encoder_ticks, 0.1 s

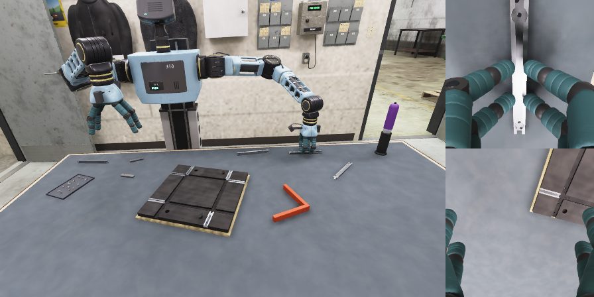R joints 94 10 -70 60 -98 110 139, 556 -59 288, 0 0 -100, 0 100 0, 112, tips 19 -66 131, 19 66 131, -19 66 131, -19 -66 131. L joints 98 108 -121 83 91 -66 -26, 251 647 16, 0 -1 -100, -100 2 0, 7, tips 19 11 131, 19 -12 131, -19 -12 131, -19 11 131. Torso joints 656. Base. Camera 1227 293 548, -89 -3 -46, -1 100 -5
3113,2165,1251,2729,938,3295,3628,112,19,-66,131,19,66,131,-19,66,131,-19,-66,131,3164,3282,667,2990,3079,1295,1747,7,19,11,131,19,-12,131,-19,-12,131,-19,11,131,656,0,0,2048

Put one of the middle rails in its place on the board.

3113,2163,1251,2726,938,3295,3627,112,19,-66,131,19,66,131,-19,66,131,-19,-66,131,3163,3280,666,2990,3077,1297,1749,0,19,5,129,19,-4,128,-19,-4,128,-19,5,128,656,0,0,2048
